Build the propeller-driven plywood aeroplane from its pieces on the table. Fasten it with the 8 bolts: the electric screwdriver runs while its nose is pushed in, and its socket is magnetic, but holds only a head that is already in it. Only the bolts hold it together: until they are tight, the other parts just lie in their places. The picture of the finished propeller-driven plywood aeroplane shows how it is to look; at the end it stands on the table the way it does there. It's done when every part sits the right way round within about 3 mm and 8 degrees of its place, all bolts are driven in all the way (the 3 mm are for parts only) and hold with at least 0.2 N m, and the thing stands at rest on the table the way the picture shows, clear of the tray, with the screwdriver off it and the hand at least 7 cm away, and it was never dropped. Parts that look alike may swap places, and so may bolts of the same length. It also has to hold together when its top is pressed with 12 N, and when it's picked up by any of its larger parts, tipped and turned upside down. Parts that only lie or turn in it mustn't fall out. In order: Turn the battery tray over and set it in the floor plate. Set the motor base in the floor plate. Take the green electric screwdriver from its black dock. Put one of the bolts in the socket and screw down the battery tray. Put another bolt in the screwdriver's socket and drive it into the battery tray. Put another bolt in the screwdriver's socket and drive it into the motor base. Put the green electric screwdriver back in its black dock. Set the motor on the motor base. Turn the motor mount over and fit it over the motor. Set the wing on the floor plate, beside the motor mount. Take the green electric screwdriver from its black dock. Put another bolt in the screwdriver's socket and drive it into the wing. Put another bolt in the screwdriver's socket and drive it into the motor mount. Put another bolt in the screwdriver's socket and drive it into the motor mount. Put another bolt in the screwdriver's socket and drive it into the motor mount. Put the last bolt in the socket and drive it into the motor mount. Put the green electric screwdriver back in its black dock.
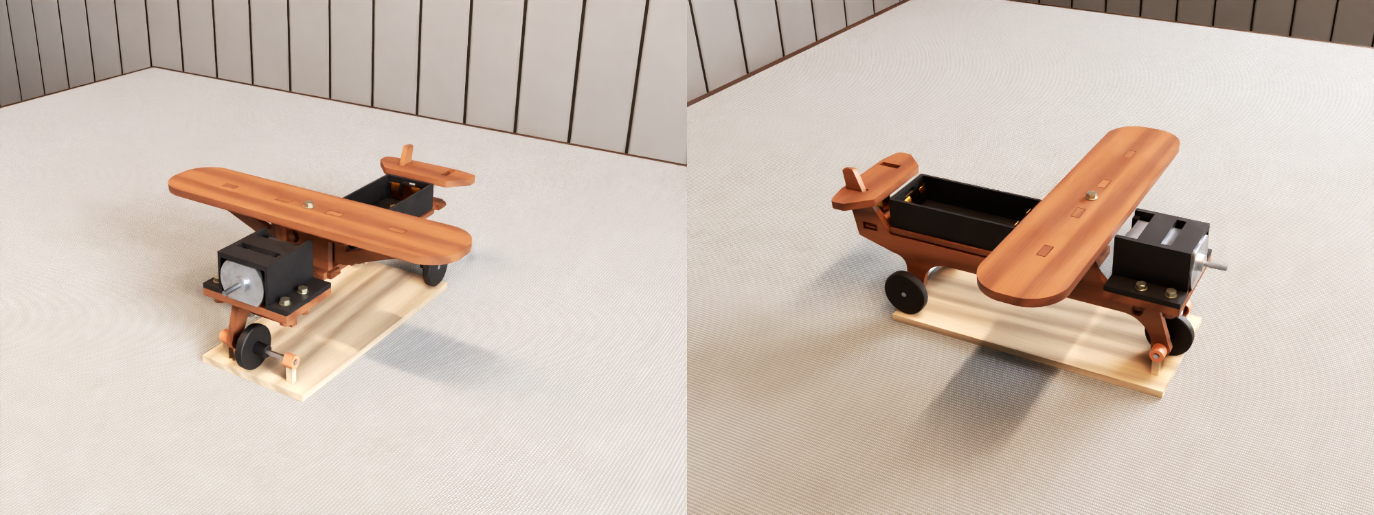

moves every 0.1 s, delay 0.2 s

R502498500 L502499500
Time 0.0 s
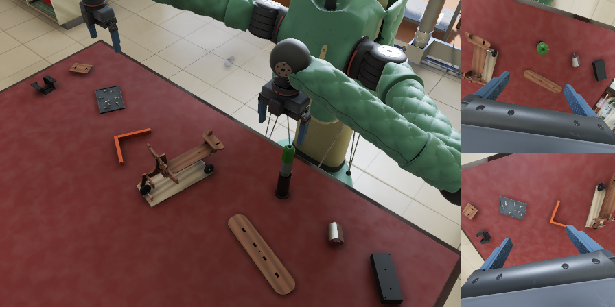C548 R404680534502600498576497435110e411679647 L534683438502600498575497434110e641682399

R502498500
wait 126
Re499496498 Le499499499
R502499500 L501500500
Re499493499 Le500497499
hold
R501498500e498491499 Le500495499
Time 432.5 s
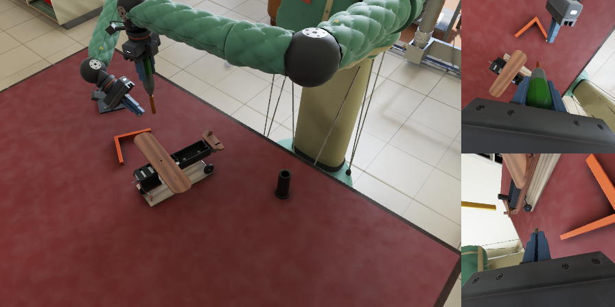C548 R428736512573553458434572477003e415670654 L441684497501600501549498587033e547617429

R518487482460485506500
R516487482462488505500e506531482
R513488484465491505500
R511491489474494504500
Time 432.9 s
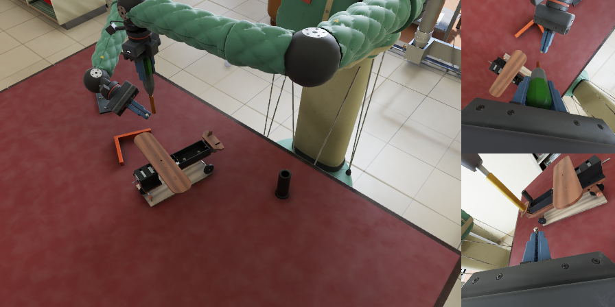C548 R436730503582532452442536427003e418682650 L441684497501600501549498587033e547617429

R508494494484497502500
R504495498492499501500
R503497500
R502498500
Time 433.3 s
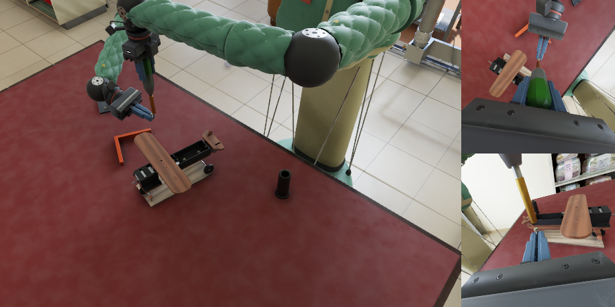C548 R440727498585516450449501414003e420690646 L441684497501600501549498587033e547617429

hold
hold
hold
hold
hold
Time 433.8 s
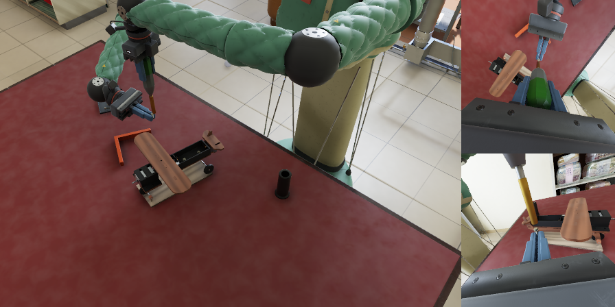C548 R440727498585516450449499414003e420691646 L441684497501600501549498587033e547617429

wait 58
R502498499
R503497498
R504496497
R505496497499500500500
R504495498
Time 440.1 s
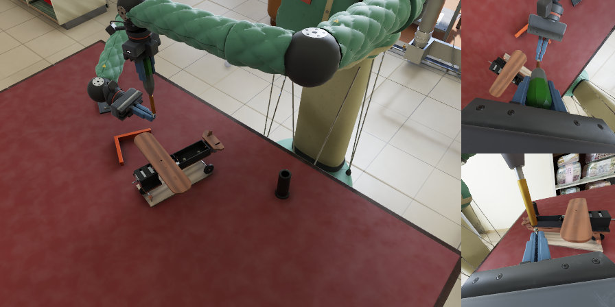C548 R441726498585516450449499414003e420691646 L441684497501600501549498587033e547617429

R503495499
R502496500
hold
hold
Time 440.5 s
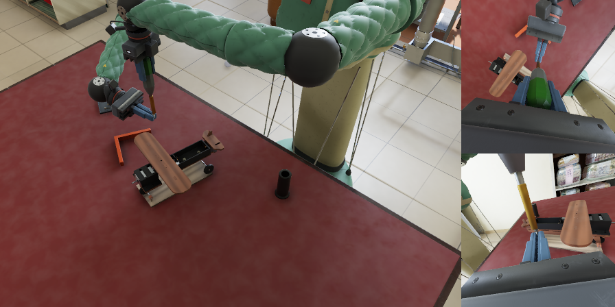C548 R442725497585515450449498414003e420691645 L441684497501600501549498587033e547617429

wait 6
R501497500
hold
R502496500
hold
R502496501
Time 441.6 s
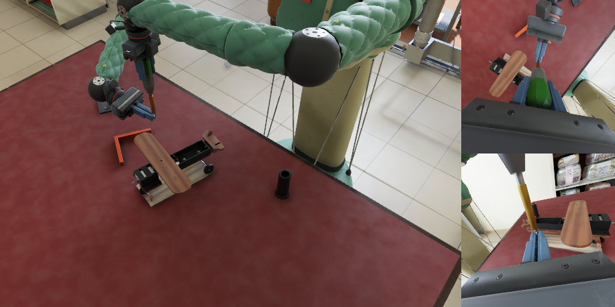C548 R442725497585515450449498414003e420691646 L441684497501600501549498587033e547617429

hold
hold
R501496499
hold
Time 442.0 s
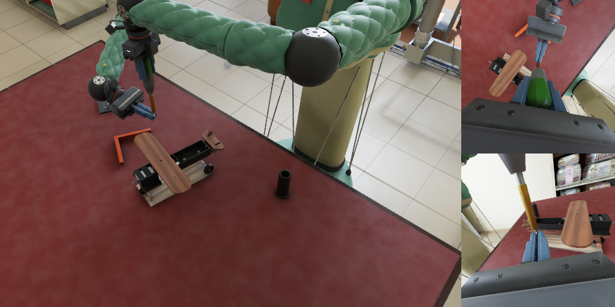C548 R442724497585515450449498414003e420691646 L441684497502600501549498587033e547617429

R502497499
R503497500
R503497501
R502497502
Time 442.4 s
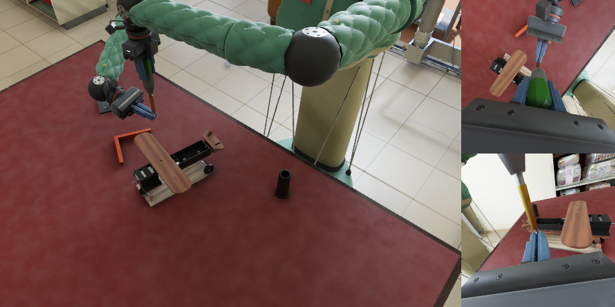C548 R442724497585515450449498414003e420691646 L441683497502600501549498587033e547617429

R501497501 L501500500499494501500
R500496500 L501500500499475500500
L502499501500458500500
L502499501500451500500
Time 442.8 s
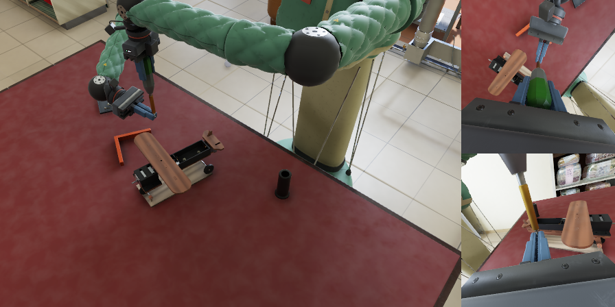C548 R442724497585516450449498414003e420691646 L441684497501600501541499591033e547617429

R501496499 L503500501500450500500
L502499501500450500500
R501497500500500499500 L502497501501458499500e494496506
L502498501501484499500
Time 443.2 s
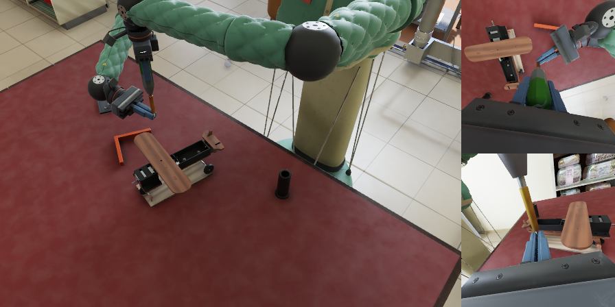C548 R442724497585515450450498414003e420691646 L442684498499600501468499595033e547614430

L502499501500505499500
R502498500 L503499501500512499500
L503499500501510499500
hold
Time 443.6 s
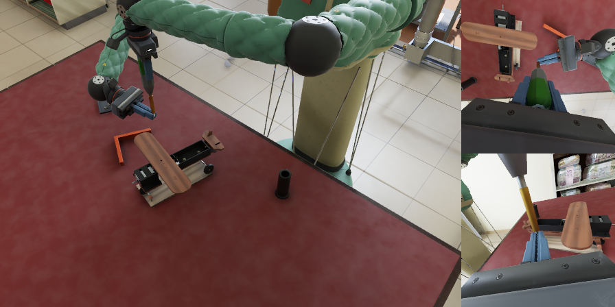C548 R442723497585515450450499414002e420691646 L442684498499600500451499587033e546612431

hold
L502498501500500500500
hold
hold
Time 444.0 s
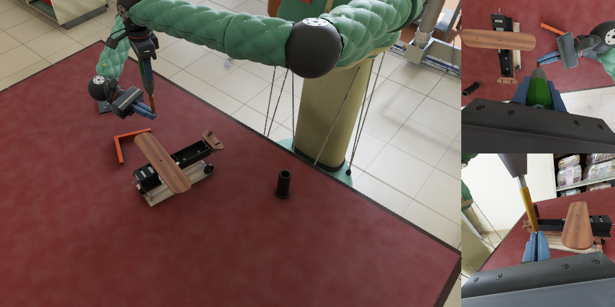C548 R442723497585515450450499414003e420691646 L442684498500600501457499590033e547612430

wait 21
R501498500500500500514
R501498500500500500509
hold
hold
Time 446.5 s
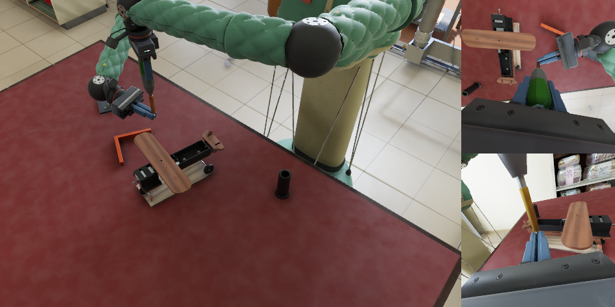C548 R442723497585515450450499414003e420691646 L442684498499600501457499590033e547612430

hold
R499498502
R495497504 L502497499500501500500
R489497509502500501500 L503496494500504500500
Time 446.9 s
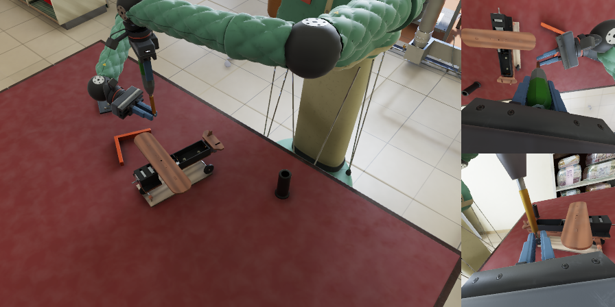C548 R442723497585515450450499414012e420691646 L442684498500600501457499590033e547613430

R485498513506501501500 L504496488500508500500
R483502518513503502500e495483507 L506497479500513500500
R484507524521505503500 L508497471500519500500
R483509529528507504500 L510495463500523501500
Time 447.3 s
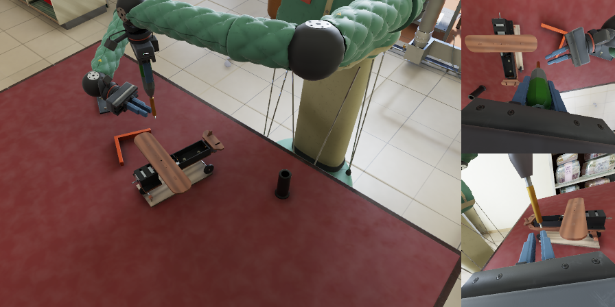C548 R435724502584521450448507415012e419685650 L443684493501600501468499595033e549613428

R482512531531509504500 L510493461500525501500
R480513531533512505500 L510494459500526500500
R481513530532513505500 L509496461500526500500
R479512532531515506500 L508497461500526500500
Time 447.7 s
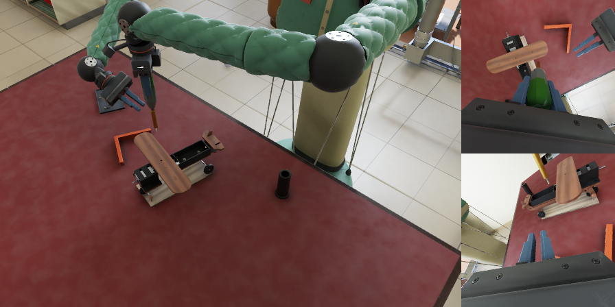C548 R427729514577544454438535430012e418675657 L446682478500600501500499600033e557615422

R478511533530518507500 L508498462500525500500
R480511531528519507500 L508501470500520500500
R481511531527520508500 L508504479500515500500
R480510531526522509500 L505508487500509500500
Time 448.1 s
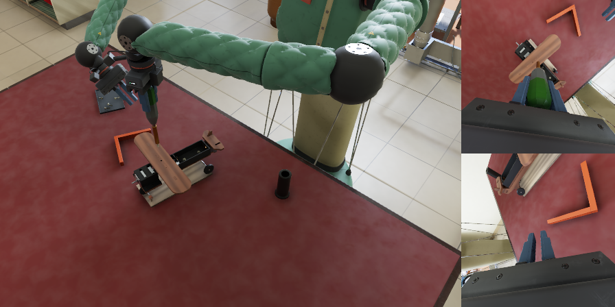C548 R417736528561570463421553470012e418664665 L449683461501600501538498592033e566618416

R479511533525524510500 L503510494499505500500
R479511533523526511500 L502509497
R479510533521526512500 L501504499
R479508532519526513500 L502500499
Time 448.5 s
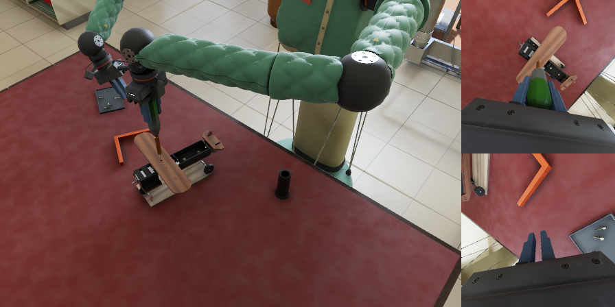C548 R407742542539589477412544519012e420656672 L450687455502600500550499587033e569621414

R480508532517527513500e501493504 L502498500
R481509530515527514500 Le494502503
R482509525512525514500
R487512520509519511500
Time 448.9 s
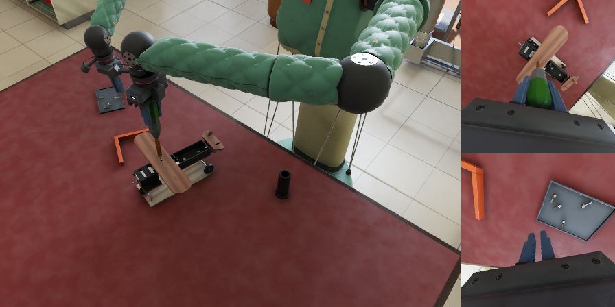C548 R397747557515599492424517562012e422651678 L450689455502600500549499587033e569622414

R492513515506512507500
R496510508503506504500
R500506502
R502502500
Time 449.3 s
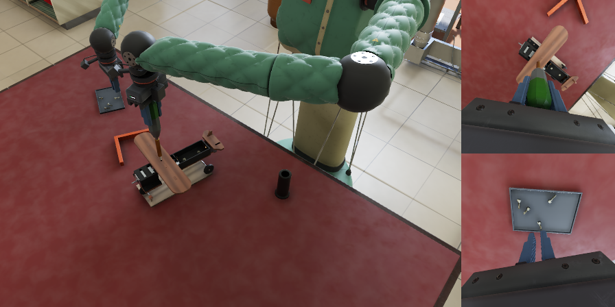C548 R391752565500600502441499581012e423650679 L450689455502600500549499587033e569621414

hold
L502497500
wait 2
R501499500
hold
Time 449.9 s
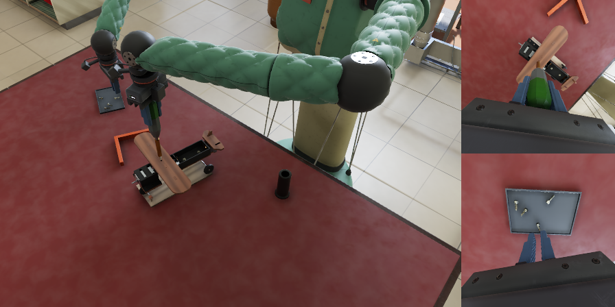C548 R391754565499600502441498581012e423651679 L450689455502600500549499587033e569621414

hold
hold
hold
hold
hold
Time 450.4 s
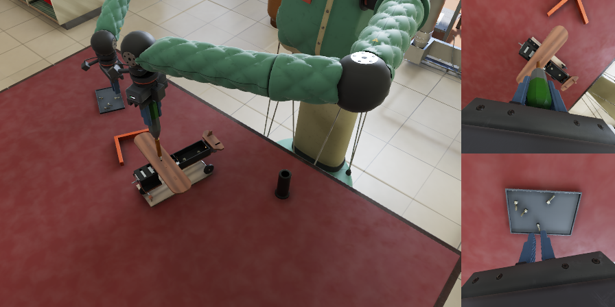C548 R391754565499600502441498581012e423651679 L450689455502600500549499587033e569621414

hold
hold
hold
hold
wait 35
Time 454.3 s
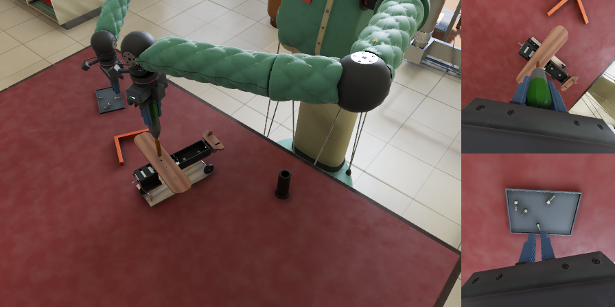C548 R391754565499600502441498581012e423651679 L450689455502600500549499587033e569621414

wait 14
R501499500 L502498501
R500501500 L502499501501500501500
R499506500500499500500 L501500501
R498511500 L501501501
